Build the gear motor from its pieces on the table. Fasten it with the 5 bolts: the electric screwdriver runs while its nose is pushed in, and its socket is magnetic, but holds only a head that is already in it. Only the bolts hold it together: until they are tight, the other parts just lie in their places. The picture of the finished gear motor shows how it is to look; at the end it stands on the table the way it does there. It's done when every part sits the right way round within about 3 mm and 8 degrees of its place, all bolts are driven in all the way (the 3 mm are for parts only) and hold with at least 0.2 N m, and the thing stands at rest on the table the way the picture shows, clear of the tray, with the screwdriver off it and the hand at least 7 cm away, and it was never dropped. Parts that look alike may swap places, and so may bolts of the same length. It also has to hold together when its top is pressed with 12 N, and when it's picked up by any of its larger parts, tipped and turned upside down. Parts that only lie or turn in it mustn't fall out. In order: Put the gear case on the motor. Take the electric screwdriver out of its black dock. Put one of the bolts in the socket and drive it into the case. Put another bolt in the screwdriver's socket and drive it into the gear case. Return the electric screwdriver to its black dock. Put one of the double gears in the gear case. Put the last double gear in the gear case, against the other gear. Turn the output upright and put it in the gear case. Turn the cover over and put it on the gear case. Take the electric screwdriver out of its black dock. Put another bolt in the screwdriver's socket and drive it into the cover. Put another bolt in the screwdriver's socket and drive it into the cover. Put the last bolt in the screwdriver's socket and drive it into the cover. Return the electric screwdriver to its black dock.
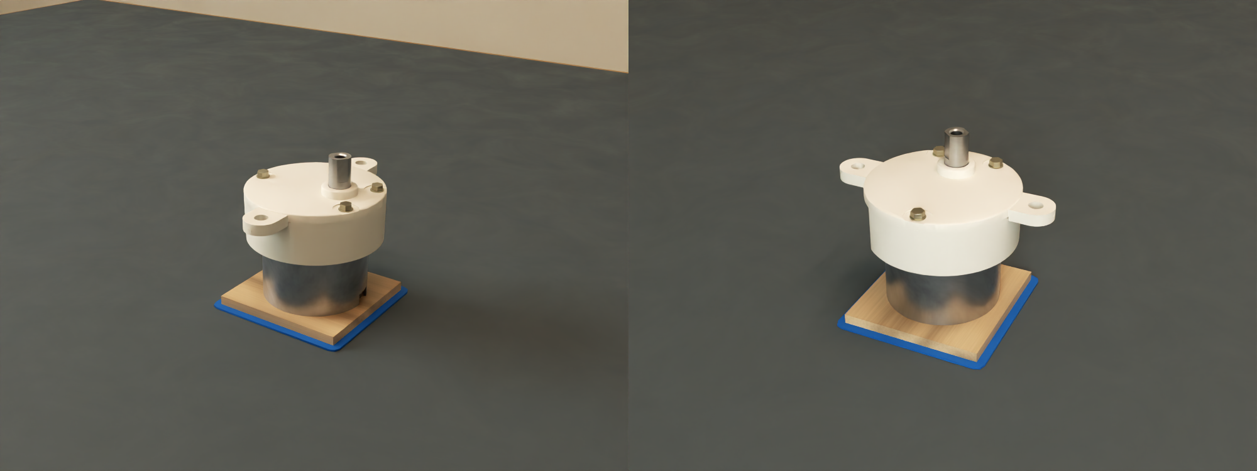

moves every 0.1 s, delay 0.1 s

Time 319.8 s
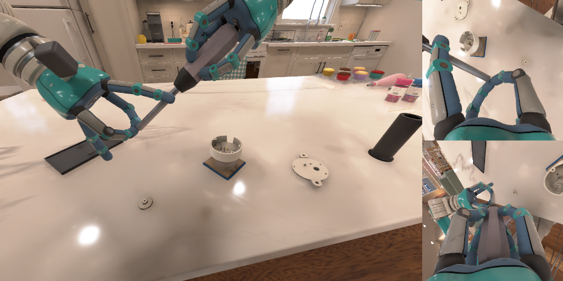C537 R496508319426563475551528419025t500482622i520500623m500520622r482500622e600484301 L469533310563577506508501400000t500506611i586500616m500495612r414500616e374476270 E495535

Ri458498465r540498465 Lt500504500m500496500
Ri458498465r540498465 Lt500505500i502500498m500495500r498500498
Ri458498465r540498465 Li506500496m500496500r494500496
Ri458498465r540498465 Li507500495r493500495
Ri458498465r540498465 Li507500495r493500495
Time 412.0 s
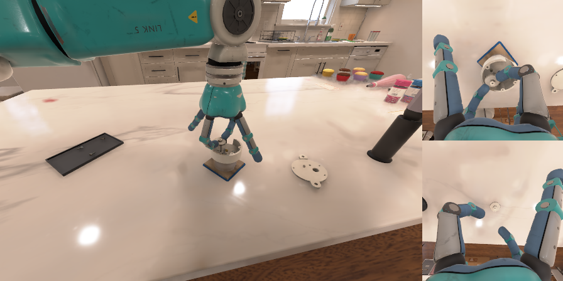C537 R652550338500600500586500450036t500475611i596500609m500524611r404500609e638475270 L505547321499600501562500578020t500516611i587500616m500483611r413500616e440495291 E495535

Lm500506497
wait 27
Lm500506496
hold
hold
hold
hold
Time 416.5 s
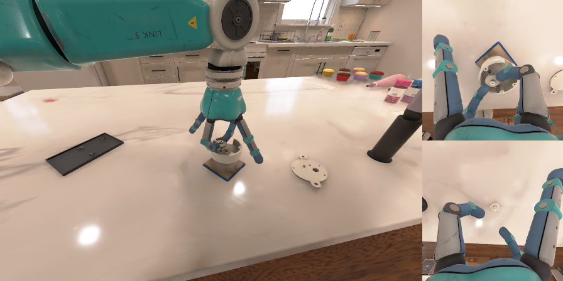C537 R652550338500600500586500450038t500474611i596500609m500525611r404500609e638475270 L506549321501600501561499579020t500517611i587500616m500483611r413500616e440496291 E495535

L500503500
L500501499
Lm500506497
hold
Lm500505498
hold
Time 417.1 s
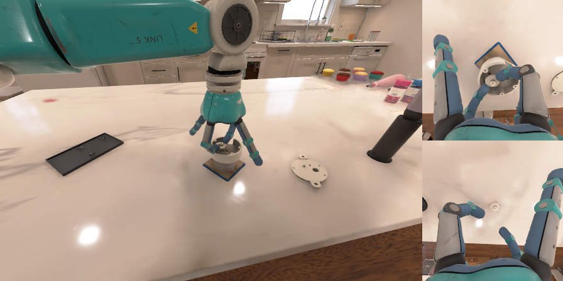C537 R652550338500600500586500450038t500474611i596500609m500525611r404500609e638475270 L506550321501600501561499579020t500517611i587500616m500483611r413500616e440497291 E495535

hold
hold
hold
hold
Lt500496497
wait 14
Lt500497498i501500499m500504499
Li502500499m500503499r498500499
Lt500498499i503500498m500502500r497500498
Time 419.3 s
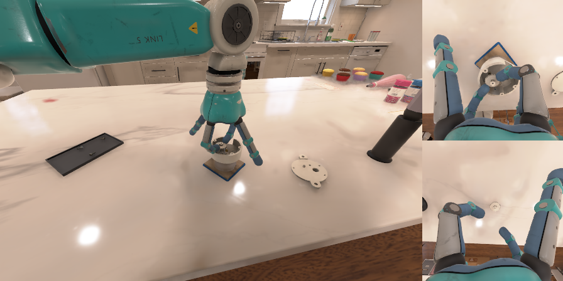C537 R652550338500600500586500450038t500474611i596500609m500525611r404500609e638475270 L506550321501600501561499579020t500517611i586500617m500483611r413500616e440497291 E495535

Li504500497m500501500r496500497
Li504500497r496500497
Lt500499499i504500497r496500497
hold
Li503500498r498500498
hold
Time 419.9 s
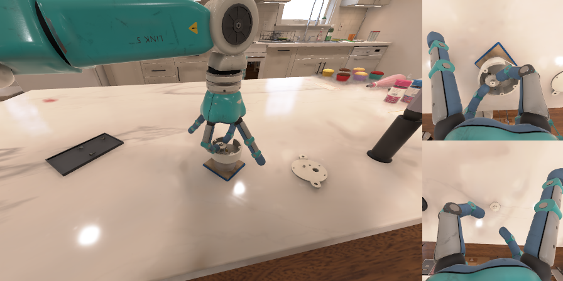C537 R652550338500600500586500450038t500474611i596500609m500525611r404500609e638475270 L506550321501600501561499579020t500517611i592500613m500483611r408500612e440497291 E495535

Lr498500498
Li502500498
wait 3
Lt500499500i502500498r498500498
Lt500499500i501500500m500501500r499500500
Lt500502500m500498500
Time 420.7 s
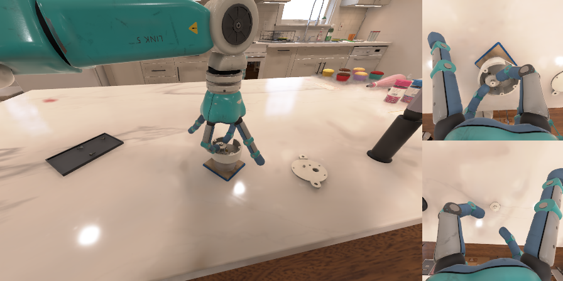C537 R652550338500600500586500450038t500474611i596500609m500525611r404500609e638475270 L506550321501600501561499579020t500517611i590500614m500483611r410500614e440497291 E495535

Lt500503500m500497500
Lr500500501
Lr499500500
L500497499
L500492499m500497502
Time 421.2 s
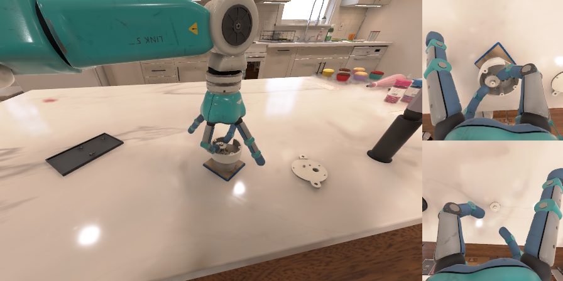C537 R652550338500600500586500450038t500474611i596500609m500525611r404500609e638475270 L506550321501600500561499579024t500520611i591500613m500482610r409500613e440497290 E495535

L500484500t500505500i501500499m500491502r498500499
L500477500i503500498m500494501r497500497
L500475500t500506500i504500497m500494500r496500497
L500477500t500505500m500495500
L500483499t500504500i502500498
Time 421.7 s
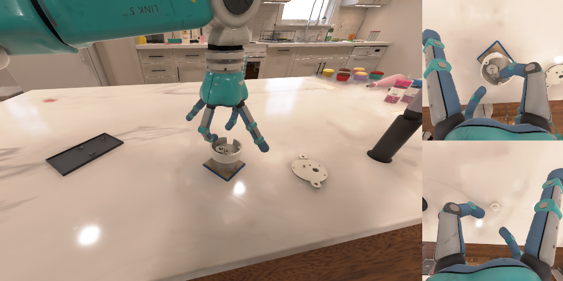C537 R652550338500600500586500450038t500474611i596500609m500525611r404500609e638475270 L506541321501600501561499579038t500526611i595500610m500474611r408500612e440493292 E495535

L500491499r497500497
Lr497500497
Li502500498r497500497
Lr498500498
Li503500497
hold
Lr498500498
hold
Lr498500498
Lr496500496
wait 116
R500500500500499500500
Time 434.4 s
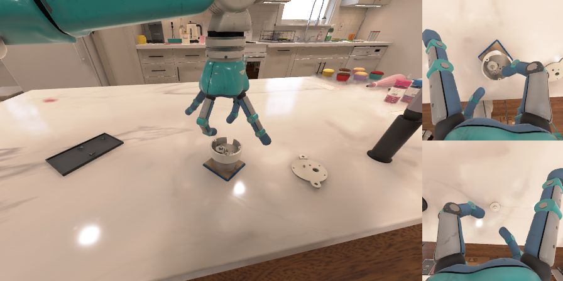C537 R652550338500600500586500450038t500474611i596500609m500525611r404500609e638475270 L506538321501600501561499579044t500529611i594500610m500471612r408500612e439491293 E495535

R501507500500497500500
R502515500500496500500
R503522500500494500500
R503525499500494500500
R503521499500496500500
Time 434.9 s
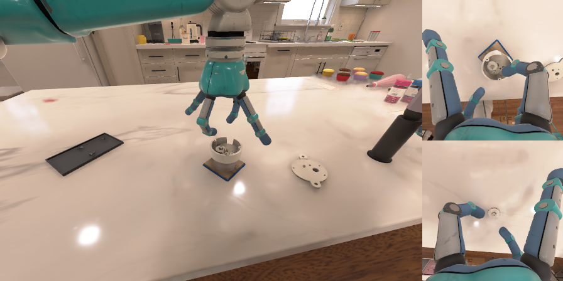C537 R653558338500600500590500456038t500474611i596500609m500525611r404500608e637479272 L506538321501600501561499579044t500529611i594500610m500471612r408500612e439491293 E495535

R501514499
R500506500
hold
R500499499
Rt500506500m500495500
hold
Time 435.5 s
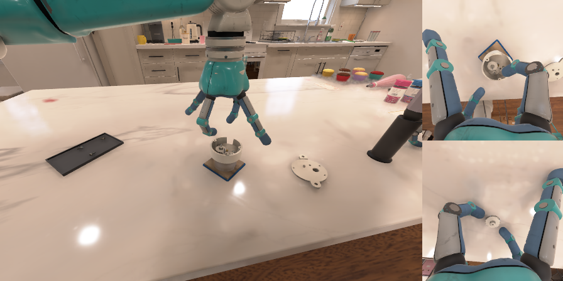C537 R654564338500600500591500459038t500474611i596500609m500525611r404500608e635483273 L506538321501600501561499579044t500529611i594500610m500471612r408500612e439491293 E495535

hold
Rt500503500m500495500
Rm500495500
Rt500503500
Rt500503500m500495500
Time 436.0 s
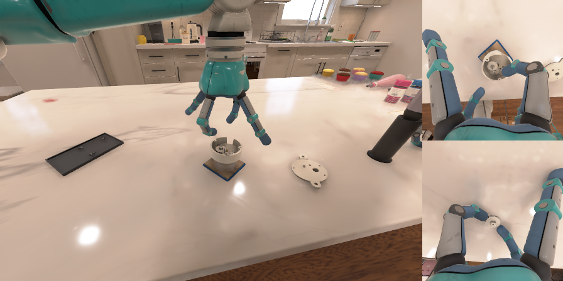C537 R654564338500600500591500458024t500481611i596500609m500518611r404500608e635483273 L506538321501600501561499579044t500529611i594500610m500471612r408500612e439491293 E495535

Rt500504500m500495500
Rt500500499m500498499r500500501
Rt500502498i497500502m500495497r502500502
Ri495500504m500495496r505500504
Rt500504498i495500504m500494497r505500504
